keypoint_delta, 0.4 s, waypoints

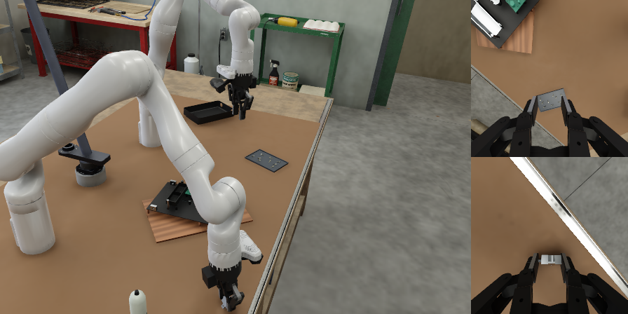R 25 801 672, 8 100 5, 49 1 -87, 35. L 46 578 1289, 0 100 0, -51 0 86, 38. Camera 829, 3 51 86, 100 -6 0

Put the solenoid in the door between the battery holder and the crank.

R500492500504501491495501508 L503501498496500484491498493
